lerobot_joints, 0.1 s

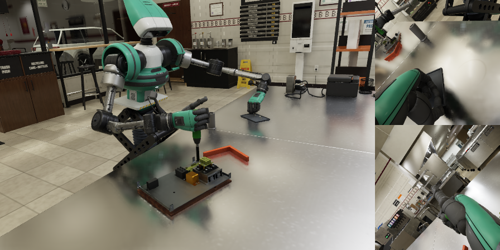R joints 12 33 13 96 112 -31 13, 599 -330 218, 50 87 6, 86 -50 11, 0, tips 66 95 80, 22 44 76, 5 41 75, -12 40 73, -29 45 75. L joints 71 44 -65 47 107 -91 -110, 542 333 2, 0 0 -100, 30 95 0, 0, tips 17 -38 106, 19 -51 108, 6 -44 74, -10 -40 65, -21 -39 59. Torso joints 209. Base. Camera 1034 -1159 484, -51 80 -32, 85 52 -6
{"right_j1.pos": 11.7, "right_j2.pos": 33.2, "right_j3.pos": 13.0, "right_j4.pos": 95.7, "right_j5.pos": 112.4, "right_j6.pos": -31.3, "right_j7.pos": 12.9, "right_grip.pos": 0, "right_thumb_x.pos": 65.9, "right_thumb_y.pos": 94.9, "right_thumb_z.pos": 80.1, "right_index_x.pos": 22.1, "right_index_y.pos": 43.7, "right_index_z.pos": 75.8, "right_middle_x.pos": 4.8, "right_middle_y.pos": 41.4, "right_middle_z.pos": 74.6, "right_ring_x.pos": -11.8, "right_ring_y.pos": 39.6, "right_ring_z.pos": 73.4, "right_little_x.pos": -28.7, "right_little_y.pos": 44.7, "right_little_z.pos": 74.7, "left_j1.pos": 70.8, "left_j2.pos": 43.7, "left_j3.pos": -64.6, "left_j4.pos": 47.4, "left_j5.pos": 106.9, "left_j6.pos": -91.3, "left_j7.pos": -109.7, "left_grip.pos": 0, "left_thumb_x.pos": 17.4, "left_thumb_y.pos": -37.8, "left_thumb_z.pos": 106.4, "left_index_x.pos": 19.2, "left_index_y.pos": -51.1, "left_index_z.pos": 107.7, "left_middle_x.pos": 6.2, "left_middle_y.pos": -43.6, "left_middle_z.pos": 73.7, "left_ring_x.pos": -9.8, "left_ring_y.pos": -40.5, "left_ring_z.pos": 65.1, "left_little_x.pos": -21.3, "left_little_y.pos": -38.8, "left_little_z.pos": 59.2, "t1.pos": 209.2, "forward.pos": 0.0, "left.pos": 0.0, "turn_left.pos": 0.0}

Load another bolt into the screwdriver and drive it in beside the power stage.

{"right_j1.pos": 11.6, "right_j2.pos": 33.5, "right_j3.pos": 12.9, "right_j4.pos": 95.9, "right_j5.pos": 112.2, "right_j6.pos": -31.2, "right_j7.pos": 13.2, "right_grip.pos": 0, "right_thumb_x.pos": 64.5, "right_thumb_y.pos": 95.2, "right_thumb_z.pos": 80.4, "right_index_x.pos": 22.5, "right_index_y.pos": 45.0, "right_index_z.pos": 72.3, "right_middle_x.pos": 4.8, "right_middle_y.pos": 42.2, "right_middle_z.pos": 70.5, "right_ring_x.pos": -11.6, "right_ring_y.pos": 40.7, "right_ring_z.pos": 70.6, "right_little_x.pos": -28.8, "right_little_y.pos": 44.8, "right_little_z.pos": 74.0, "left_j1.pos": 71.0, "left_j2.pos": 44.0, "left_j3.pos": -64.5, "left_j4.pos": 48.0, "left_j5.pos": 107.0, "left_j6.pos": -91.5, "left_j7.pos": -109.3, "left_grip.pos": 0, "left_thumb_x.pos": 18.0, "left_thumb_y.pos": -40.6, "left_thumb_z.pos": 104.8, "left_index_x.pos": 20.2, "left_index_y.pos": -47.2, "left_index_z.pos": 105.8, "left_middle_x.pos": 6.2, "left_middle_y.pos": -43.6, "left_middle_z.pos": 71.2, "left_ring_x.pos": -9.9, "left_ring_y.pos": -40.5, "left_ring_z.pos": 62.6, "left_little_x.pos": -20.7, "left_little_y.pos": -38.7, "left_little_z.pos": 56.7, "t1.pos": 209.3, "forward.pos": 0.0, "left.pos": -0.2, "turn_left.pos": 0.0}
